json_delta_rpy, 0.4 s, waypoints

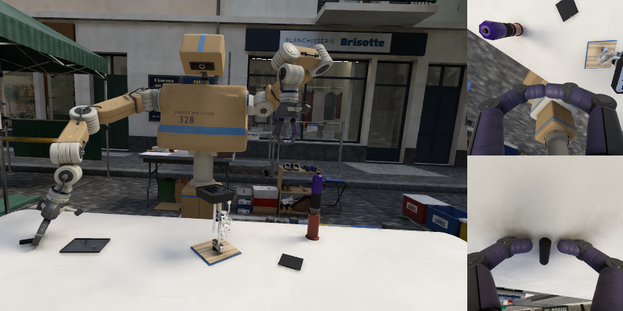R 476 -454 1, 21 -35 -91, 86 51 0, 28, tips 0 -23 130, 0 22 131. L 350 338 333, 0 0 -100, 63 -78 0, 0, tips 0 7 129, 0 -6 129. Base. Camera 1158 193 409, -99 -4 -14, -4 100 4

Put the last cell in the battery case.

{"right": {"position": {"x": 0.0, "y": 0.0, "z": -2.0}, "rotation": {"roll": 0.3, "pitch": 0.0, "yaw": 0.7}, "grip": 0.15, "thumb": {"thumb_x": 0.0, "thumb_y": 5.0, "thumb_z": 0.0}, "index": {"index_x": 0.0, "index_y": -5.0, "index_z": 0.0}}, "left": {"position": {"x": 0.0, "y": -0.3, "z": -0.4}, "thumb": {"thumb_x": 0.0, "thumb_y": -3.6, "thumb_z": -2.0}, "index": {"index_x": 0.0, "index_y": 5.0, "index_z": -2.7}}, "base": {"forward": 0.0, "left": -0.4, "turn_left": 0.0}}
